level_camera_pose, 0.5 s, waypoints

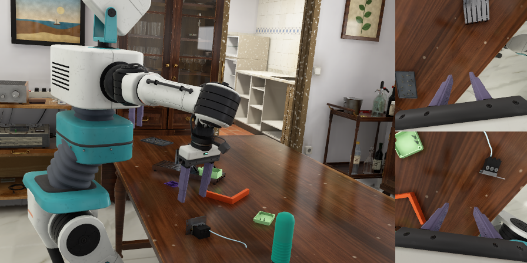R 17 466 1211, -9 99 13, -76 1 -65, 74. L -252 384 1827, 0 100 0, -43 0 -90, 50. Base. Camera 1292, 2 21 98, 100 -7 0
R504616553491599513424501435074 L437596707500600500457500410050 B500500500

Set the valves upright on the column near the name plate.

R513615522487598518419500441078
